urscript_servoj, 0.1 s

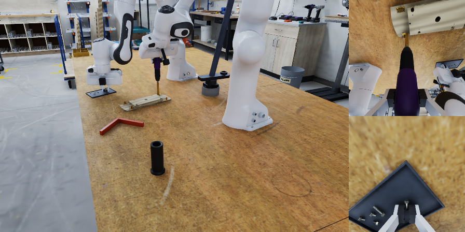R joints 14 30 -1 133 2 17 -56, 553 -246 18, 0 0 -100, -93 37 0, 6. L joints 31 -6 33 152 60 15 -77, 299 -48 208, 3 -46 -89, 100 8 0, 34. Camera 692 1173 509, -33 -84 -44, -93 37 0
servoj([0.2432, 0.5162, -0.0129, 2.3280, 0.0278, 0.2973, -0.9791]) # right
rq_move(235) # right
servoj([0.5448, -0.1090, 0.5720, 2.6448, 1.0486, 0.2619, -1.3387]) # left
rq_move(146) # left

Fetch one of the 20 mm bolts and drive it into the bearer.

servoj([0.2434, 0.5197, -0.0130, 2.3267, 0.0279, 0.2940, -0.9780]) # right
rq_move(229) # right
servoj([0.5473, -0.1104, 0.5706, 2.6470, 1.0616, 0.2571, -1.3515]) # left
rq_move(255) # left
